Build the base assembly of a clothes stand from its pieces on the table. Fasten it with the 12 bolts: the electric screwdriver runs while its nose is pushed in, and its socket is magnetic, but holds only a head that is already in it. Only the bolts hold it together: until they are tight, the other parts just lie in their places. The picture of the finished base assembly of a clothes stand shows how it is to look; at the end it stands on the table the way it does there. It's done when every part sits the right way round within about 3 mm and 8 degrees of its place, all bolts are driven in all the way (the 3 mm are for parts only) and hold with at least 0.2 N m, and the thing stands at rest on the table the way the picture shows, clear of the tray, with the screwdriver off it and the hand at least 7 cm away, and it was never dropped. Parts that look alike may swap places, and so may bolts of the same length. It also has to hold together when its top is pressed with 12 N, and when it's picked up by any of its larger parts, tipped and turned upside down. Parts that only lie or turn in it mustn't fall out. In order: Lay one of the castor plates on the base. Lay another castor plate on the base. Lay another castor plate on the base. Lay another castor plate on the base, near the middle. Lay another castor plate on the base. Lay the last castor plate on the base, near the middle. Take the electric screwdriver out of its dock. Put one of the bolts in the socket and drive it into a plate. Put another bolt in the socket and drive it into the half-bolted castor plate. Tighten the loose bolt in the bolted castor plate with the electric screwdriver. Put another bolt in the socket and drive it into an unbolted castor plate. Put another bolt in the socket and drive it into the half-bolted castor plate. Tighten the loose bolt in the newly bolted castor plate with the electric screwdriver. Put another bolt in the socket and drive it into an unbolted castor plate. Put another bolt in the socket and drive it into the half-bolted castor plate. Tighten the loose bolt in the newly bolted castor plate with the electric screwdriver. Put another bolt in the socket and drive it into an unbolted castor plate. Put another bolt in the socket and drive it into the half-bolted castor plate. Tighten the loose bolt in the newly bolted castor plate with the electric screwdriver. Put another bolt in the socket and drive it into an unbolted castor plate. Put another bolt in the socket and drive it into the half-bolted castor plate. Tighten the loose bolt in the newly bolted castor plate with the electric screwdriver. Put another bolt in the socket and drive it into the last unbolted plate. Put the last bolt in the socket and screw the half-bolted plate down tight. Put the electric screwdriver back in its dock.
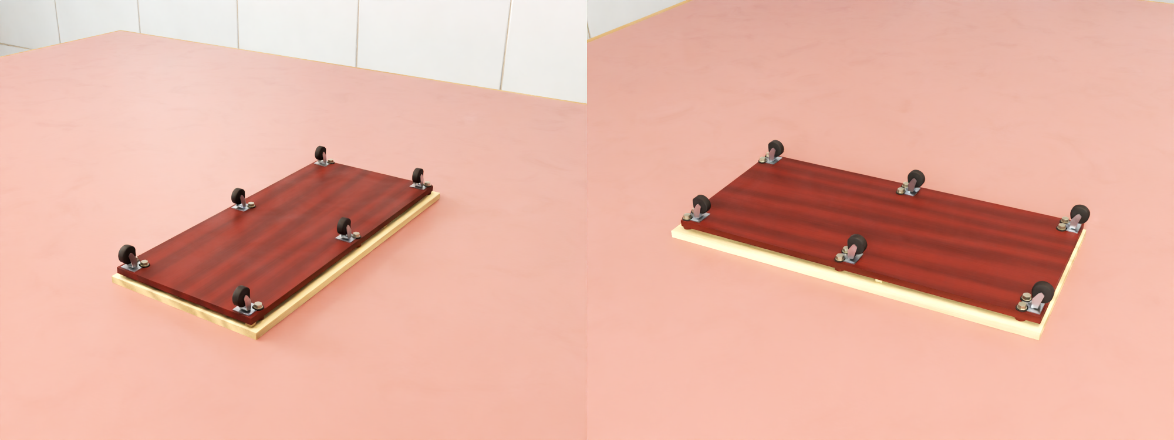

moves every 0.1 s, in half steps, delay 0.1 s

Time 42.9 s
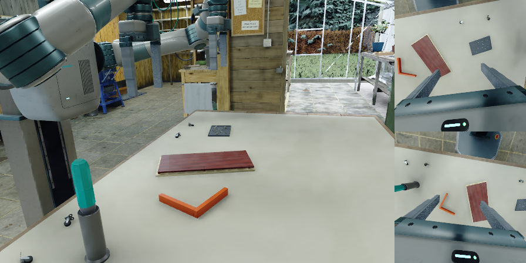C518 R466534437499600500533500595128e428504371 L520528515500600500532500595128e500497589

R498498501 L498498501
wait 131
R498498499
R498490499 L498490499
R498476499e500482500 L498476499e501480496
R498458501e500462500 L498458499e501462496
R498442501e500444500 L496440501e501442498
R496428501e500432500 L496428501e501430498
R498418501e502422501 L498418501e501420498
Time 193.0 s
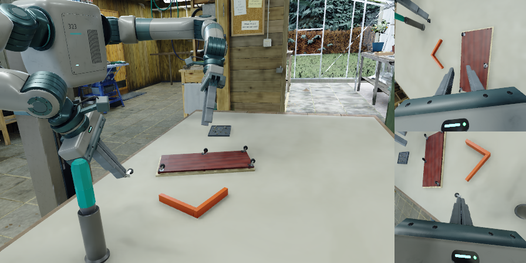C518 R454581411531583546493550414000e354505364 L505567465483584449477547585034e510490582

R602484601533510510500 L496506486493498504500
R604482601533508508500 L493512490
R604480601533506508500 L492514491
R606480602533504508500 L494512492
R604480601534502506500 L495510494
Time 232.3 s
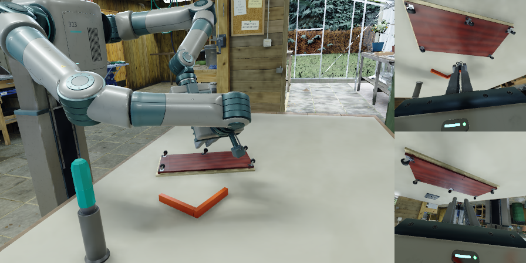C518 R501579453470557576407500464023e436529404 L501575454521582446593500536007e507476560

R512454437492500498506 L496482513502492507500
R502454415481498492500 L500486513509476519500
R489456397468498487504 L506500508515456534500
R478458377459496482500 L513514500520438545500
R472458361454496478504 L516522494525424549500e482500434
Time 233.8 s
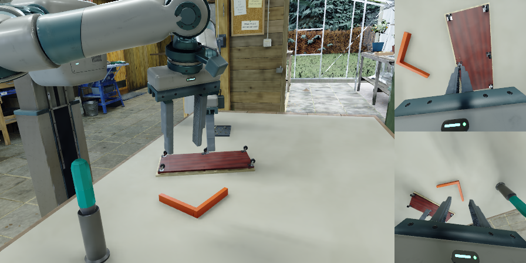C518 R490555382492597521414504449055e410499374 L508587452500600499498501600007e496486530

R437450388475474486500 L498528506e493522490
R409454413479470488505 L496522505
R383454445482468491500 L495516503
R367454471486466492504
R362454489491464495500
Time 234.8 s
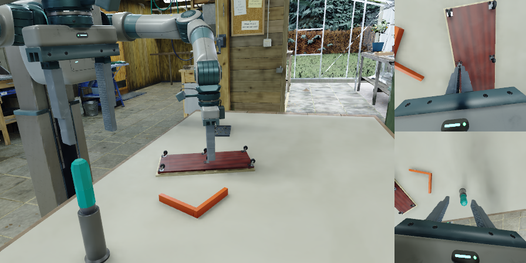C518 R451540361501600500442500419068e366489362 L508593453500600500497500600007e496489530

R481518501
R493514502501498502497
R497506503500500500500
R497500503
hold
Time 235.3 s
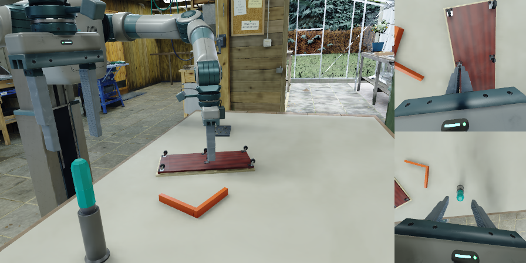C518 R447542361500600500445500417070e363489362 L508593453500600500497500600007e496489530

hold
hold
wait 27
L498500501
L496504501
L492508498
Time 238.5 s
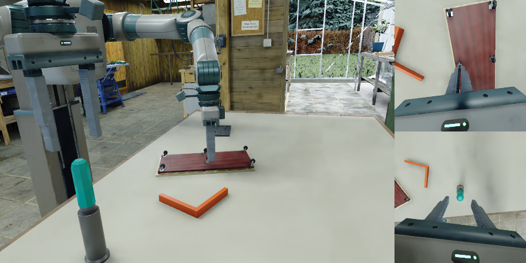C518 R447542361500600500445500417070e363489362 L508593453500600500497500600007e496489530

L490508497
L490508497
L494508498
L496506499
L500504500
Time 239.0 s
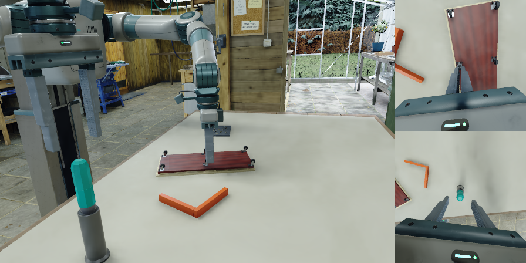C518 R447542361500600500445500417070e363489362 L507595452500600500497500600007e495491528

L499504502
L501504502
hold
L501504502
hold
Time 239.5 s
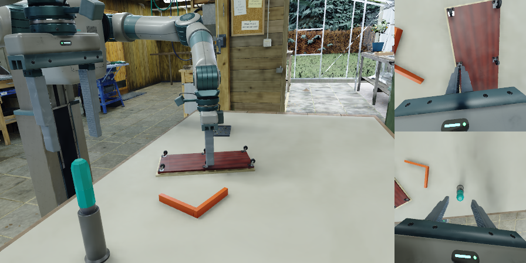C518 R447542361500600500445500417070e363489362 L507596452500600500497500600007e494492528

L499504502
L500502500
L499502502
L499498504
hold
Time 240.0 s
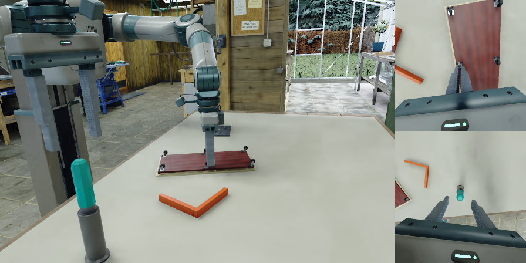C518 R447542361500600500445500417070e363489362 L507597451500600500497500600007e494492528

hold
hold
L499498502
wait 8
R499502504500504500500
R499514504500516500500 L498498501
R496528505500528500503
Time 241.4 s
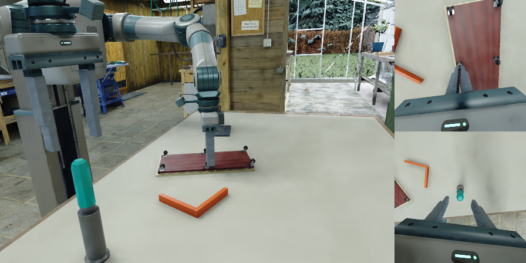C518 R447543361500600500444500417070e363490362 L507597452500600500497500600007e494492528

R496542505500534500500
R496554505500532500486 L497496503
R499562504500522500500
R501568504500512500489
R499570502 L499498502
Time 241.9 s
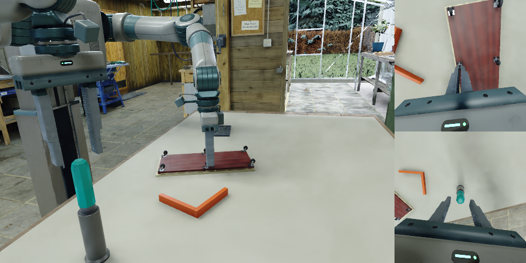C518 R447552361500600500429500429050e362492363 L507597451500600500497500600007e494492528

R498566501500502500497
R498554499
R498540501
R499528502
R499520502498500499496
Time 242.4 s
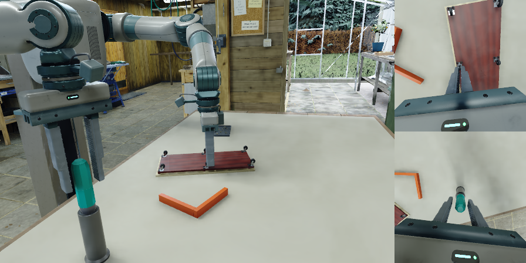C518 R447563361499600500428500431047e362495363 L507597451500600500497500600007e494492528

R499516502
R498516501
R497516503
R497514503
hold
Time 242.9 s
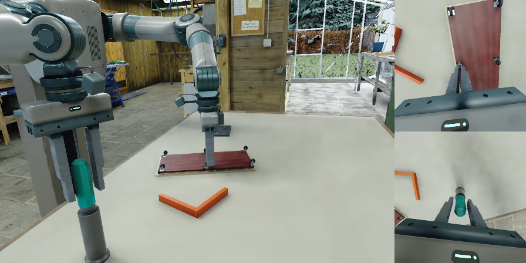C518 R447568361499600500428499431043e362496363 L507597451500600500497500600007e494492528

R499502504501500498503
hold
R498498501500500500460
R498498501500500500460
R499498502500500500462
